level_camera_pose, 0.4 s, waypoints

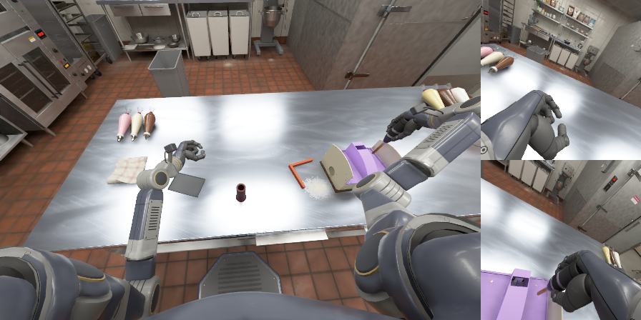R 596 442 450, -3 100 7, 27 -6 96, 27, tips 15 26 124, 25 68 125, 5 68 125, -10 43 56, -22 42 51. L -151 508 426, 76 50 42, 49 0 -87, 4, tips 17 -33 107, 18 -60 108, 6 -43 74, -10 -41 66, -22 -39 59. Base. Camera 675, 0 80 59, 100 0 0
R649611362497600507527494596027t500500500i500500500m500500500r500500500l500500500 L462627357576550542549500413004t500500500i500500500m500500500r500500500l500500500 B500500500

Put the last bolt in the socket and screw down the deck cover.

R648615370496600507510494599012t503532488i497484496m500485494l501499501 L462627357576549542549500413003r500500499
